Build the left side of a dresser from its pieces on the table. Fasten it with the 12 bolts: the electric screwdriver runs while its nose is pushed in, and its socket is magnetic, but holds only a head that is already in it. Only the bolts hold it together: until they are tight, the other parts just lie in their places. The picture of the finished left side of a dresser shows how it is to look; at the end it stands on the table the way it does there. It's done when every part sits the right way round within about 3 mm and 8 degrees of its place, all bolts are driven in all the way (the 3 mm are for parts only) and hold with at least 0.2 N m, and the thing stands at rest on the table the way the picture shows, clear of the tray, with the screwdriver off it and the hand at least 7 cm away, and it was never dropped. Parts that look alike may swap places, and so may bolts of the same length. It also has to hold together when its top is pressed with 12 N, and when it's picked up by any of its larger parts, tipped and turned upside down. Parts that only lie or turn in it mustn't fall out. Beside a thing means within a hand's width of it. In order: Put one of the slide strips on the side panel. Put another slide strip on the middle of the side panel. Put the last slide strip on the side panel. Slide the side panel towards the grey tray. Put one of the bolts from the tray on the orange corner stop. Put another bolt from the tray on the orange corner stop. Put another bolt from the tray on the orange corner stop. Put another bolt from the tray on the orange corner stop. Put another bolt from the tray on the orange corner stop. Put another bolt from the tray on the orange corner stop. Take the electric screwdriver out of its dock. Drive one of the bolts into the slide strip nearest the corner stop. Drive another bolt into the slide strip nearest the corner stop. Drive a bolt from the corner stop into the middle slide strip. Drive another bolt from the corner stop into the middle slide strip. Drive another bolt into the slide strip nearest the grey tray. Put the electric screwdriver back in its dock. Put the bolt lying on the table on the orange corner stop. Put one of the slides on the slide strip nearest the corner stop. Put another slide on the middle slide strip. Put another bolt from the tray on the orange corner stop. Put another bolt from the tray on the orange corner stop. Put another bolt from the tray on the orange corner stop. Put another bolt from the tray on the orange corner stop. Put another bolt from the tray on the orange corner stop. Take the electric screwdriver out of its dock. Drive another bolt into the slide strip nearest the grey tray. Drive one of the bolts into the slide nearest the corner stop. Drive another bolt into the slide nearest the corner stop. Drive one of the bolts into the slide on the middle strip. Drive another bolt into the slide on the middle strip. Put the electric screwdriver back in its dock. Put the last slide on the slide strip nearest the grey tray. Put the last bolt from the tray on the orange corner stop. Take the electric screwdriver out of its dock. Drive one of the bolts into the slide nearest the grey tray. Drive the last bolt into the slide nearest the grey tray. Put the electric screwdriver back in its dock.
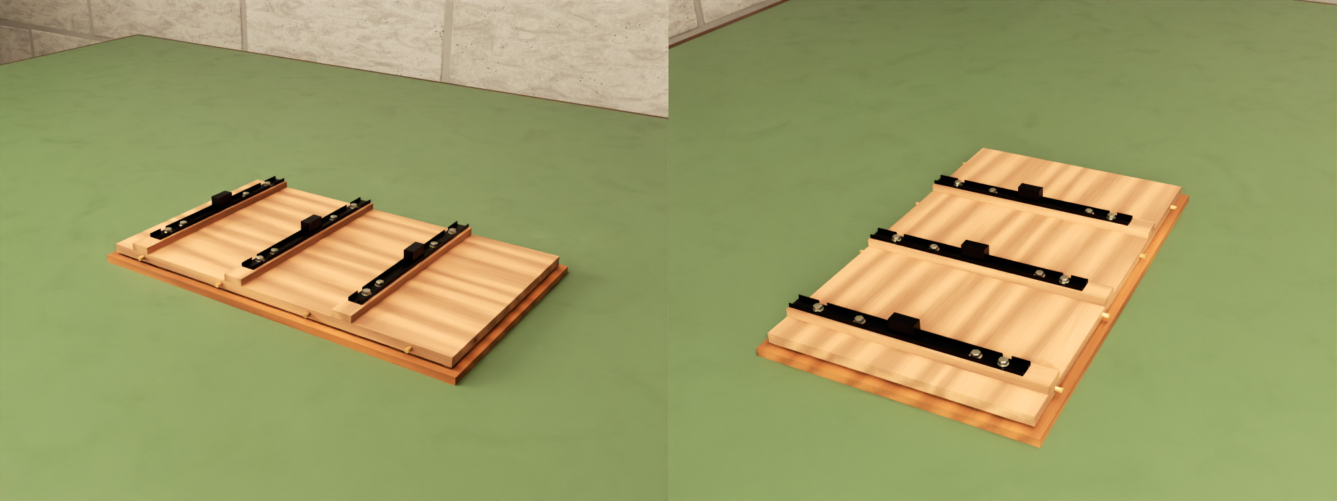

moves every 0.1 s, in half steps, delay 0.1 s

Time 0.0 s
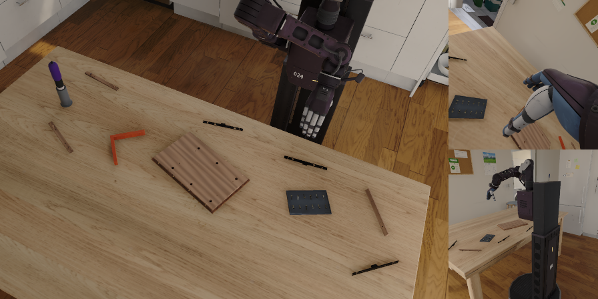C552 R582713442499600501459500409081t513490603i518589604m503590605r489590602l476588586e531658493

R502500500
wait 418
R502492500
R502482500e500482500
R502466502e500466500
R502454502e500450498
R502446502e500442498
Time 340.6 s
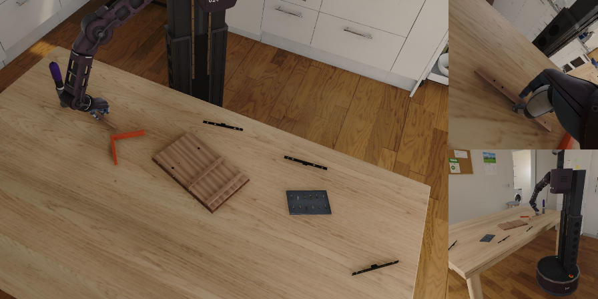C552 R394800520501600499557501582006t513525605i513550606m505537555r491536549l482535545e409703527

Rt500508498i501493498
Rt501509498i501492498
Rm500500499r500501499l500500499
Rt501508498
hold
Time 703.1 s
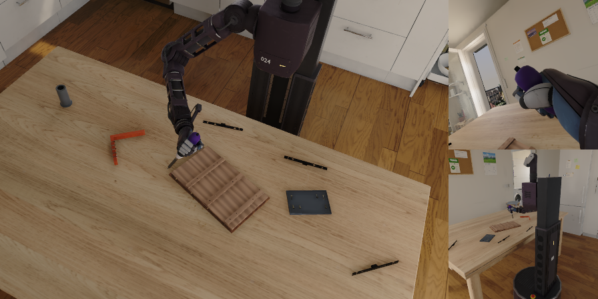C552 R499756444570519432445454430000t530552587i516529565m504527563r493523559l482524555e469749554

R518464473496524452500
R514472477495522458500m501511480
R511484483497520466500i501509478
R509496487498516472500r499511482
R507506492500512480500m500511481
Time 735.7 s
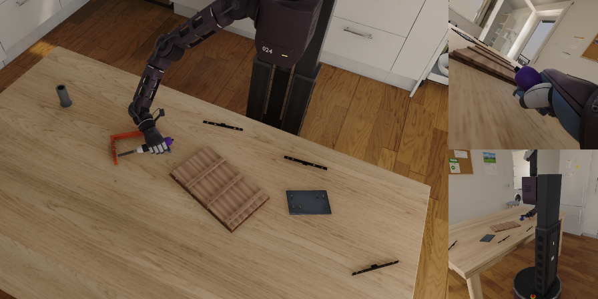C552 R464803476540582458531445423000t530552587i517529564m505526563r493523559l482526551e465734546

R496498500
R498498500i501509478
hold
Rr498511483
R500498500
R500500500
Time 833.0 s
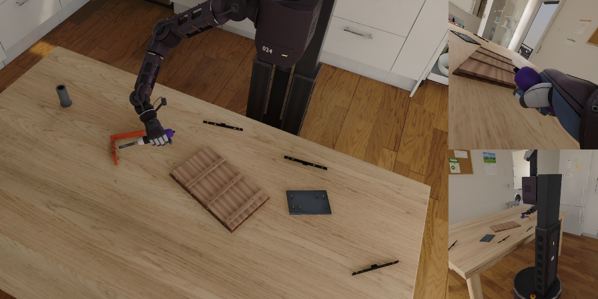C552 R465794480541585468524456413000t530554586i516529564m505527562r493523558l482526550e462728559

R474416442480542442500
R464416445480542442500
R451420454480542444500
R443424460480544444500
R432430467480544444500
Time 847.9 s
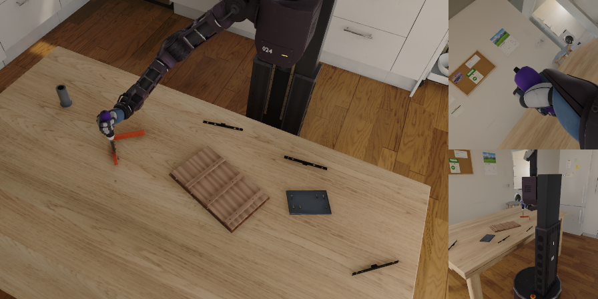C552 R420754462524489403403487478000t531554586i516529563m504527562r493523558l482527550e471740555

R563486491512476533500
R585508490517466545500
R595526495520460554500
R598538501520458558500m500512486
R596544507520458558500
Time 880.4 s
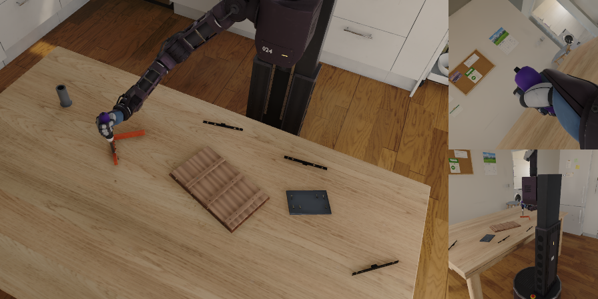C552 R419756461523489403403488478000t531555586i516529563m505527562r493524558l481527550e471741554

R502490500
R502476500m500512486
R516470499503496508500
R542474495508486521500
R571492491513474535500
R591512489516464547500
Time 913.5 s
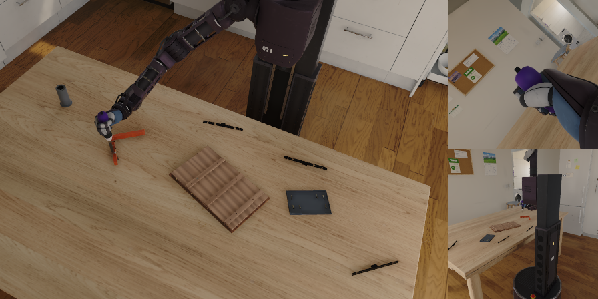C552 R419754460523490403403489478000t531555585i516528562m505527561r493524557l481527550e470739554

hold
hold
Rr499513490
hold
Rm500512486
R502498500
R502502502
R502504502
R502504502t497506496
R502502502
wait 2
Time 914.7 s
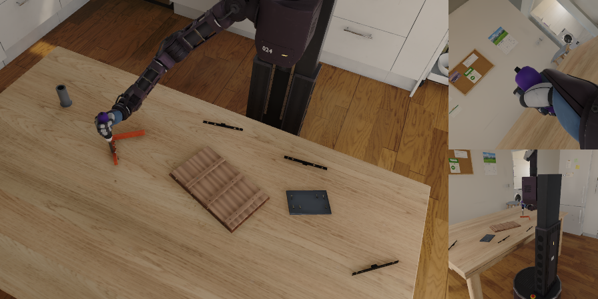C552 R418755461523490403403489478000t530555585i516528562m505527562r493524557l481527550e470739554

Rt498506497
hold
hold
hold
Rr498512489
Rm499511485
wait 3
Rr499513490
hold
Rm501512486
R504498500l501509491
R506498500e506508502
R508498503
hold
hold
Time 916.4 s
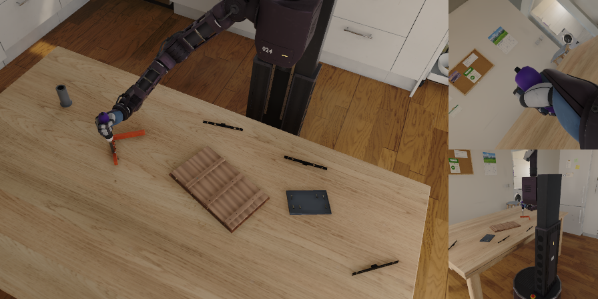C552 R419756461523490403403489478000t531555586i516528562m505527561r493524558l481527550e471741554

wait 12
Rt498506495r499512489
hold
hold
Rm499512485
hold
Rt498505497
hold
R502486500t498505498
R504474498502500502500m500512486
R520468498505494510500
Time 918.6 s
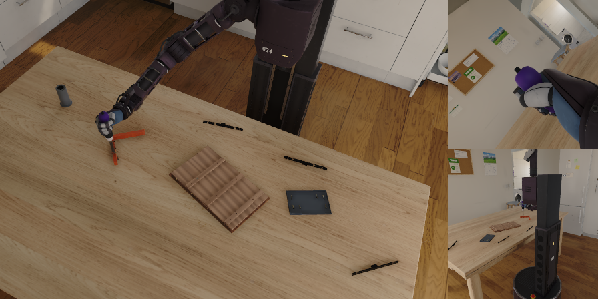C552 R419754461523490403403489478000t531555585i516528562m504527561r493523557l481527549e471741554

R541474493508486521500
R565490491512476533500m501512486
R581510492515468543500l501510492
R591524495518464550500t497506497
R590532501518462552500
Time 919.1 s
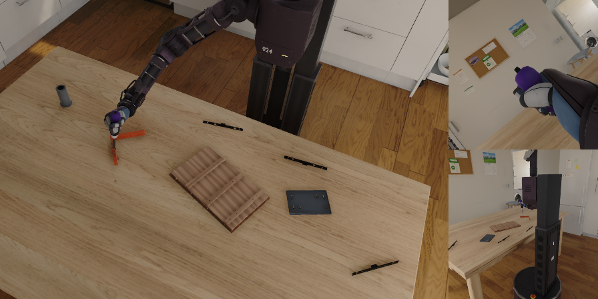C552 R432753459539505408413470461000t531555586i516528562m505527561r493523557l481527549e469738559

R588540507518460552500
R583548514520460552500r498513490
R581556522520460554500
R578562528520460556500
R570568533520460556500
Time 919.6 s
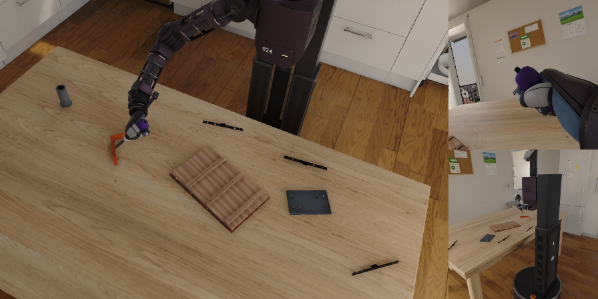C552 R453766463556539427448448432000t531554586i516528562m505527561r492523557l481527549e466733561

R559570537520460554500
R547572540520460554500t498506496r499513490
R539572543520460554500
R527568544518462552500m499511485
R519562546516466547500
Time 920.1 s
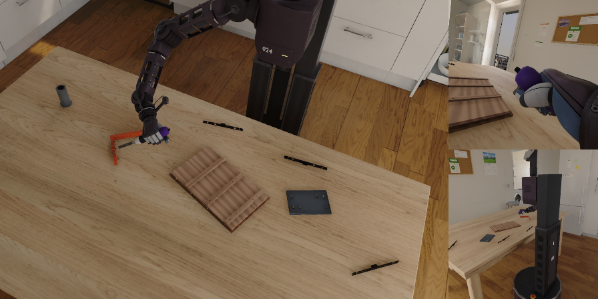C552 R465784472551573454498448415000t531555586i516528562m505527562r493524557l481527549e463729561

R509554541515470541500
R505548535513474535500
R500542522510482525500
R495538512507490515500t497506496
R494530504
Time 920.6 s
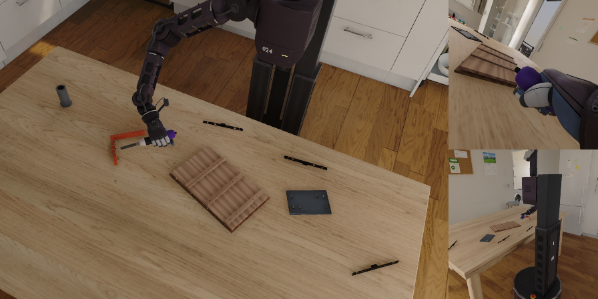C552 R466798481536589471529460413000t531555586i516528562m504527561r493524557l481527549e462728560

R494520500m500512486
R496510498500500502500t498506496
hold
hold
hold
R502496500500500502500
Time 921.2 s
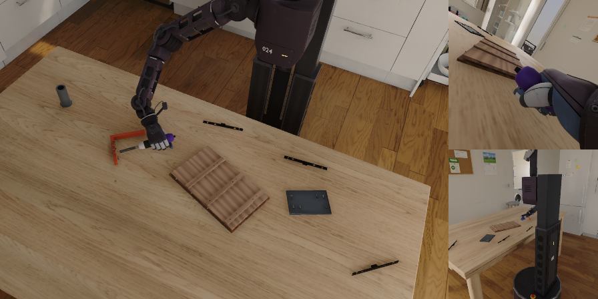C552 R465802481535589472530461413000t531555585i516528562m504527562r493524557l481527549e463731557

hold
Rm501512486
R500498500500500502500
hold
hold
Rt498506497
hold
hold
Rm500511485
hold
hold
hold
Rm499512486
hold
Rt497506496
hold
hold
hold
hold
hold
Rm500511485
hold
hold
hold
hold
Rm501512486
Rt498506497
hold
hold
hold
hold
hold
Rm500511485
hold
Rt498506496
hold
hold
Rm499512486
hold
hold
hold
hold
hold
Rt497506496
Rr498513490
Rm500511485
hold
hold
hold
hold
hold
Rm501512486
hold
hold
hold
hold
Rr499513490
hold
hold
Rm500511485
hold
hold
Rt498505497
Rm499512485
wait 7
Rm500512486
hold
hold
hold
Rm501511485l502510491
hold
hold
Rr499512489
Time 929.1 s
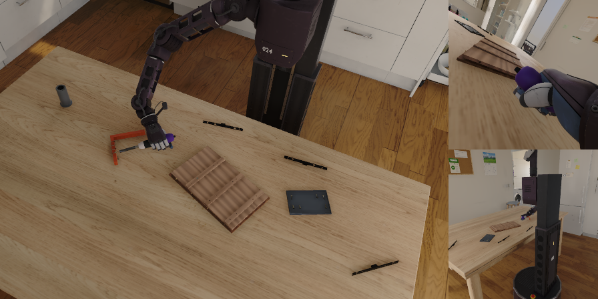C552 R465802481535590472531461413000t531555585i516528562m505527561r493523557l482527549e463731557

hold
hold
Rm500512486l501510492
hold
hold
Rm499512486r498513490
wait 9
Rm500512486
hold
hold
Rr499513490
hold
hold
hold
hold
Rm501511485
hold
hold
hold
hold
hold
Rm500512486
hold
hold
hold
Rm499512486
hold
hold
hold
Rr498513490
hold
hold
hold
Rl501510493
hold
Rm500511485
hold
hold
hold
hold
hold
Rm501511485l501510492
hold
hold
hold
hold
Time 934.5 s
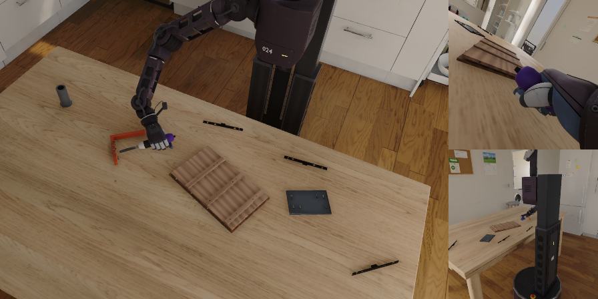C552 R465802481535590472531461413000t531555585i516528562m505527561r493524557l481527549e463731557

hold
hold
Rm500511485r499512489
hold
Rt497506497
hold
Rr499513490
Rm499512485
hold
hold
Rt498506496
hold
hold
hold
hold
hold
Rm500512486
hold
hold
hold
hold
hold
hold
Rm501511485r498513490
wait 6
Rm500512485
hold
hold
hold
hold
Rm499512486
hold
hold
hold
hold
R502492500
R502482498498502498500m500511485
R500470496497504490500
R499458492494508479500
R495448486490510469500
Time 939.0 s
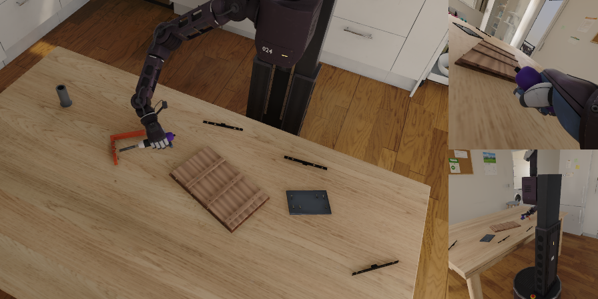C552 R465799481537588471528460413000t531555585i516528562m504527561r493524557l481527550e463729557

R489438481487514459500r499512489
R484430479484516453500
R479428482484518451500
R475430484484516453500
R471438488485516455500
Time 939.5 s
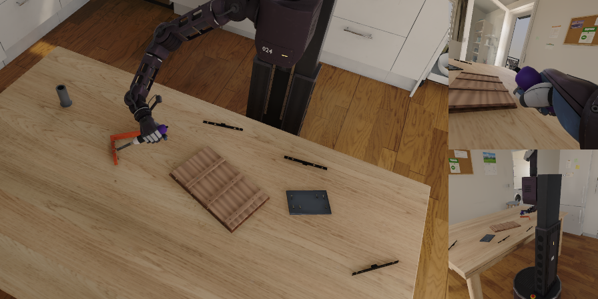C552 R462784476559568457502445417000t531555585i516528562m504527561r493523557l481527549e463730557

R469444488487514461500
R471454492491512465500
R472458494490510471500m501512485
R476468496492508475500
R478478496493506481500
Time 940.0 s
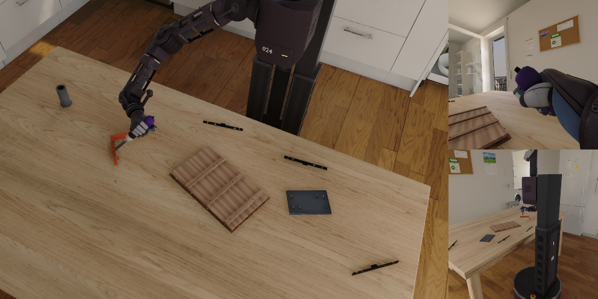C552 R455770473572540444474441424000t531555585i516528562m504527561r493523557l481527549e464732555

R480494495r499513490
R486502495
R494502498500502500500
hold
hold
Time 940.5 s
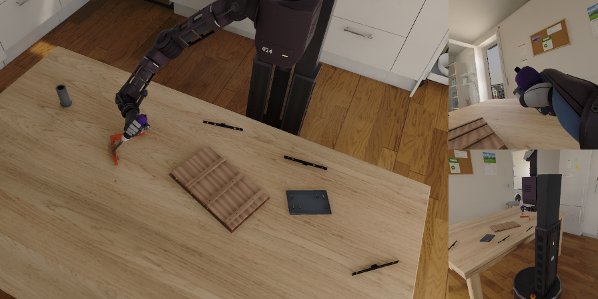C552 R451768472574532441466441427000t531555585i516528562m505527561r493524557l482527549e465733550

R502498500m500512486r498513490
hold
Rt497505497
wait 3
Rm499511485
R502498500502500502500
hold
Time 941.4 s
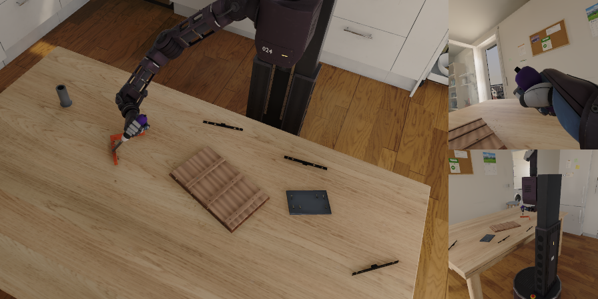C552 R450768472573532440465441427000t530555585i516528562m504527561r493524557l481527549e465733551

hold
hold
hold
Rm500512486
hold
hold
hold
Rm501511485
hold
hold
hold
Rr499513490
Rt498506497
hold
hold
hold
Rt498506496
hold
Rm500512486
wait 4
R502500500
R502502502
R502506502
R502506500m499511485
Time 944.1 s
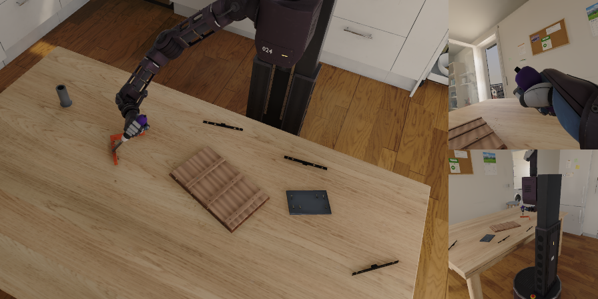C552 R450769472573532440466441427000t531555586i516528562m505527562r493524557l482527550e465733550

hold
R502500500
hold
hold
hold
Rm500512486
hold
hold
hold
Rm501511485
Rt497506496
hold
hold
Rr498513490
hold
hold
hold
Rt498505497
hold
Rm500512486
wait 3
R506498500
hold
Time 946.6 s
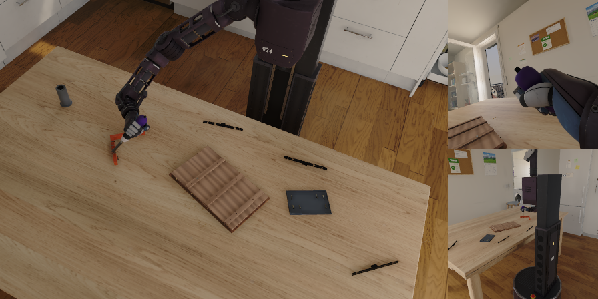C552 R450770472573532440466442427000t531555585i516528562m505527562r493524557l481527550e465734549

hold
hold
Rt497505498
Rm499511485
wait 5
Rt498505496
Rm501512486
Rr499513489
Rt498505497
hold
hold
hold
hold
Rr499513490
hold
Rl500510493
hold
Rm500511485
R504498500
hold
hold
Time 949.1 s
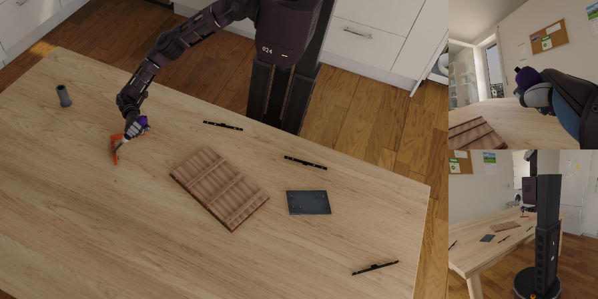C552 R451770472573532440466442427000t531555585i516528562m505527562r493524557l481527550e465734550

hold
hold
hold
Rr498512490l500510492
hold
hold
hold
hold
Rt498506497
hold
hold
hold
Rm499511485
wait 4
Rm500511485
Rt497506496
Rm501512485
R504498502r499513490
hold
Rl501509492
R502498500
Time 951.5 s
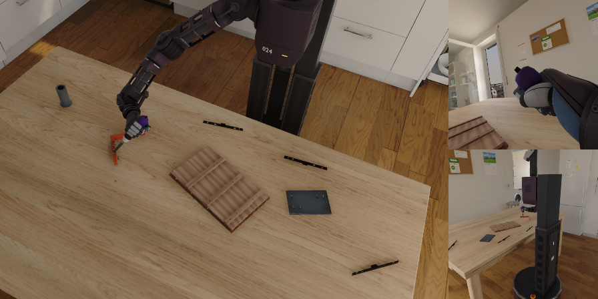C552 R451770473573532440466442426000t530555585i516528562m505527561r493524557l481527550e465734550

hold
hold
hold
hold
hold
hold
Rt498506497
hold
hold
hold
hold
Rm500512486
Rt498506496
hold
hold
Rr499512489
hold
hold
hold
Rr499513490
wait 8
Rt497506496
hold
hold
R502492500r498513490
R502482500
R502474500
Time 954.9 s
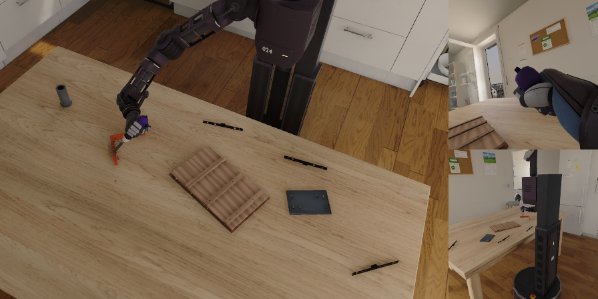C552 R451770473573532440466442427000t530555585i516528562m505527562r493524557l481527549e465734550

R502470502m500511485
R502476502
hold
hold
hold
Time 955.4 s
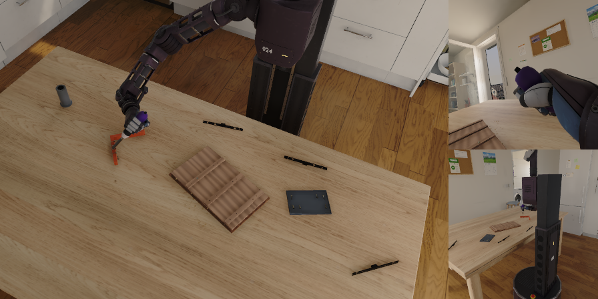C552 R451765473573532440466442427000t530555585i516528562m505527561r493524557l481527549e463731554

hold
hold
Rt498505497
Rr499513490
Rl501510491
hold
hold
hold
hold
hold
hold
hold
Rm500512486l501510492
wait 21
Rt498505498r498513490
hold
hold
hold
hold
hold
hold
Rt497506496
Rr499513490
hold
hold
hold
hold
hold
hold
hold
hold
hold
hold
hold
hold
Rt498506496
hold
hold
hold
Rt498505496
hold
hold
Rt498505497
hold
hold
Rt498505498
hold
hold
hold
hold
hold
hold
hold
hold
hold
hold
Rm501512486
hold
hold
hold
hold
hold
hold
Rt497506496m500511485
hold
hold
hold
Rm500512486
hold
hold
hold
hold
hold
Rt498505497
hold
Rm499511485
hold
hold
hold
hold
hold
Rm500512486
hold
hold
Rm501512486
hold
hold
hold
hold
hold
hold
hold
hold
hold
hold
Rm500511485
hold
hold
hold
hold
hold
Rm499512486
hold
hold
Rt497505497
hold
hold
Rm500512486
hold
hold
Rm501511485
hold
hold
hold
hold
hold
R506500500502498504500
R512508501507494513500
R524520500514488523500
R534536503524482534500
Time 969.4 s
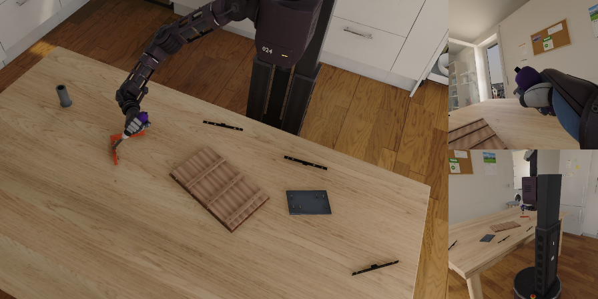C552 R452766473573535442468442425000t530555585i516528562m505527561r493524557l481527549e463731554

R542548507531478542500
R543560513536474551500t498506497m500512486
R543568521540470557500
R536570527542468559500
R528568532540470559500l502510492
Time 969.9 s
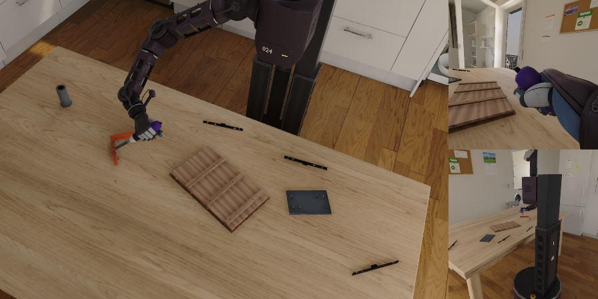C552 R461780476564571469502458409000t531555586i516528562m505527561r493524557l481527549e459725556

R517562535538472555500
R507554535532474549500
R502546532531476544500
R496540526524482534500
R493538516514490521500
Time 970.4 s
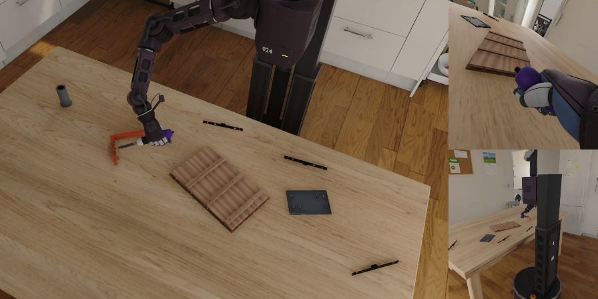C552 R464797485531595506535494406000t531555586i516528562m505527562r493524557l482527549e456718553

R491536507
R492530501502498504500
R494520500m499511486
R498508498
Rr498513490
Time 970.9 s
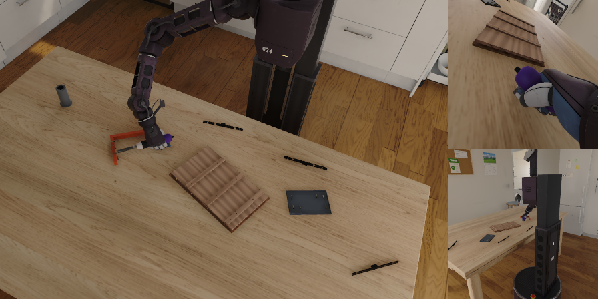C552 R461805487522597514539504408000t531555586i516528562m505527562r493524557l482527549e457721550

hold
Rl501510493
hold
R502498500t498505496
hold
Rm500511485
hold
hold
hold
hold
Rt498505498
Rm501511485
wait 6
R502496500m500511485r499513490
R500494500
hold
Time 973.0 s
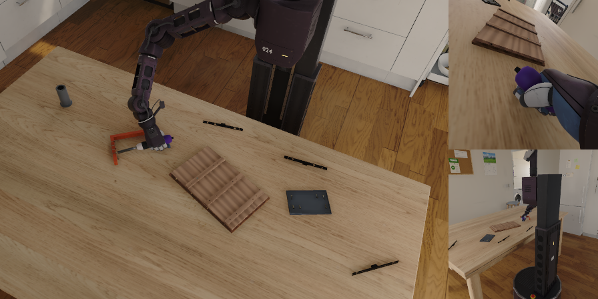C552 R461806487522597513539504408000t531555586i516528562m505527562r493524557l482527550e457721549

hold
Rm499511485
hold
Rt497506496
hold
Rl501510492
hold
hold
hold
Rm500511485
hold
Rr499512489
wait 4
Rt498505497m501512486
hold
Rr498513490
hold
R498498500
R496498500
R496498498m500511485
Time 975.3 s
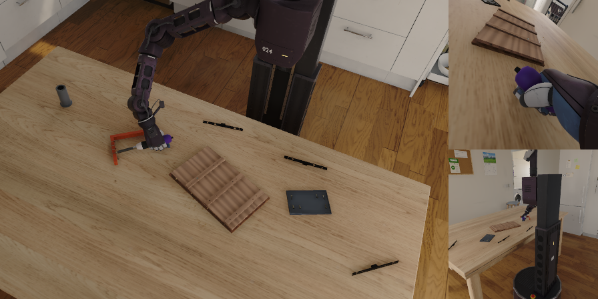C552 R461805487522597513539504408000t531555585i516528562m505527562r493524557l482527549e457721549

R498498498
hold
R498498500m499512486
hold
hold
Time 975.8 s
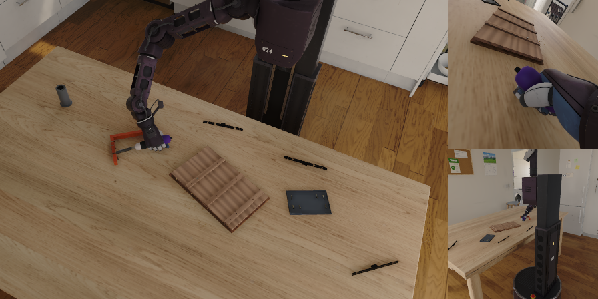C552 R460806487522597513539504408000t531555585i516528562m505527561r493524557l482527549e457722549

R500498498
hold
hold
R500496500
hold
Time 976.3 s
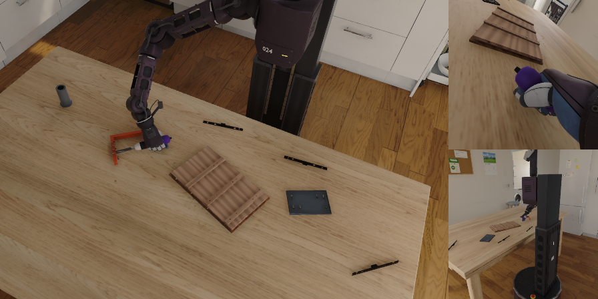C552 R459806487521597513539504408000t531555585i516528562m504527562r493524557l482527549e457722548

Rl500510493
Rm500511485r499513490
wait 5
Rm501511485
hold
hold
hold
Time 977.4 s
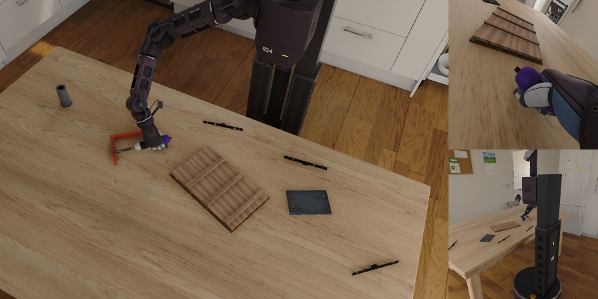C552 R459805487521597513539504408000t531555585i516528562m505527561r493524557l481527549e457722549

hold
hold
hold
Rm500511485
hold
hold
hold
hold
hold
Ri502509480m499511485
hold
hold
hold
Rl501510492
hold
hold
hold
Rm500511485
hold
hold
Rr498512489
hold
Rm501512486
hold
hold
hold
hold
Rr499513490
hold
Rm500511485
R500498500
hold
Rm499512486
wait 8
Rm500511485
hold
hold
Rl500510493
hold
hold
hold
Rm501512485
hold
hold
hold
hold
Rt497505497
hold
hold
Rm500512485
hold
hold
Rm499512486
hold
hold
hold
hold
hold
Rm500511485l501510492
hold
hold
Rt498505497
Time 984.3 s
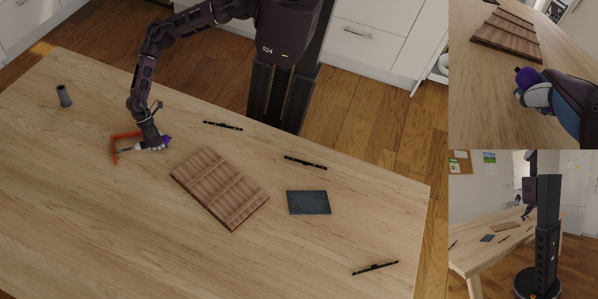C552 R459806487521597513539504408000t530555585i516528562m504527561r493524557l481527549e457722549

hold
hold
hold
hold
Rm501511485
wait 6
Rm500512486
hold
R500492498l500510492
R500480498
R508464497498502498500m499511485
R527452492497506492500
R548446480493512485500
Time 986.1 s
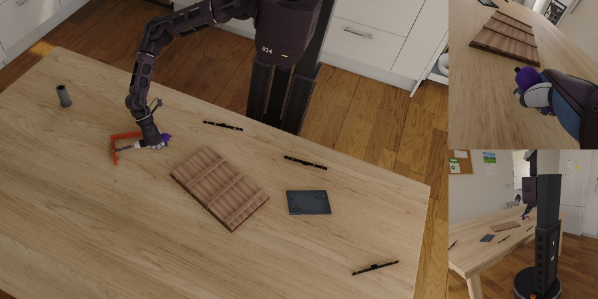C552 R459803486522597513539504408000t531555585i516528562m505527561r493524557l481527549e456720550

R567446467490518477500
R577448458486524469500
R580448456487526465500
R578446456485528465500
R576444456485528465500
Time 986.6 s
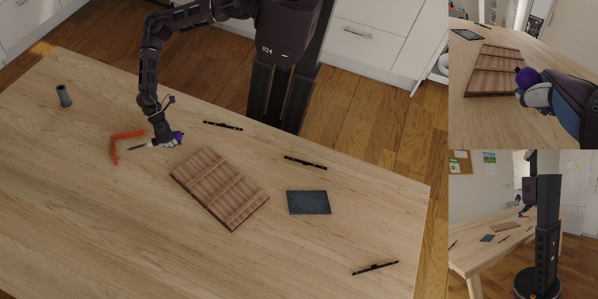C552 R477789477544590498521488403000t531555585i516528562m504527561r493524557l481527549e455717554

R578442456485528463500m500512486
R574442453483530461500
R572440453481532458500
R568438453481534456500m501512486r498513490
R566436455482536452500
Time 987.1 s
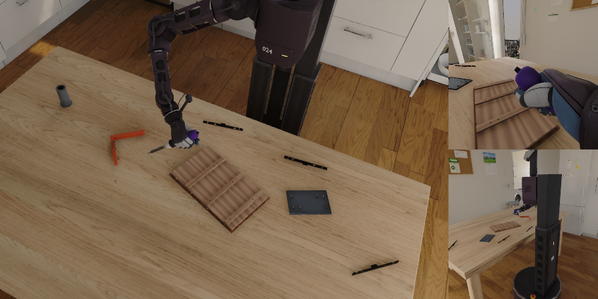C552 R494774465567569473489473404000t531555585i516528562m504527561r493524557l481527549e458722557

R565434457480540448500
R563434463478542446500
R557436468478542446500
R548442476478542448500r499513490
R539450483480540450500
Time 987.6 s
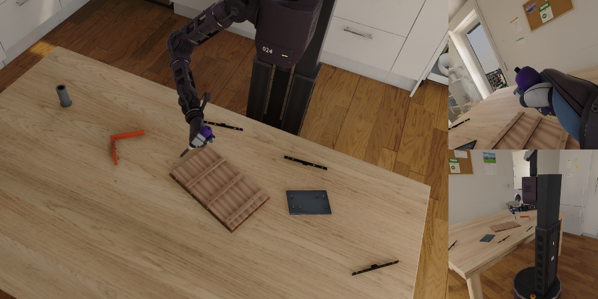C552 R509758454575530441447472420000t531555585i516528562m505527562r492524557l481527549e474741562

R535460489481538454500
R531470494483532461500
R526482498484528467500
R520498500490522473500m500511485
R514512499493516481500
